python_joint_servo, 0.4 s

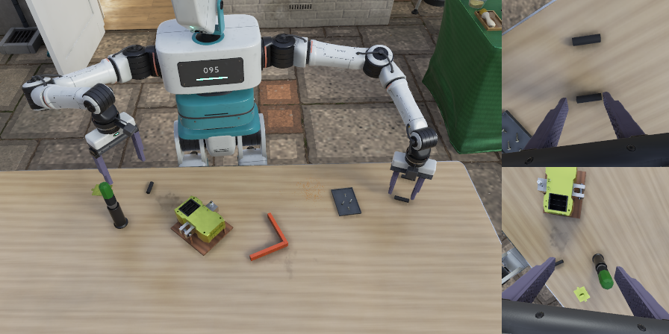R joints 98 59 -75 112 -78 109 12, 399 -276 272, 0 0 -100, 68 -73 0, 108. L joints 88 77 -109 67 -82 71 -37, 411 616 39, 0 0 -100, 44 90 0, 64. Torso joints 338. Base. Camera 1243 40 1173, -67 4 -75, 10 100 -3
right.servo_j([1.713, 1.038, -1.311, 1.959, -1.355, 1.895, 0.213])
right.gripper.move(0.108)
left.servo_j([1.536, 1.348, -1.896, 1.167, -1.431, 1.240, -0.654])
left.gripper.move(0.064)
torso.move(0.338)
base.move(0.000, 0.000, 0.000)

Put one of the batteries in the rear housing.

right.servo_j([1.713, 1.037, -1.311, 1.958, -1.354, 1.896, 0.214])
left.servo_j([1.484, 1.307, -1.901, 1.095, -1.393, 1.194, -0.694])
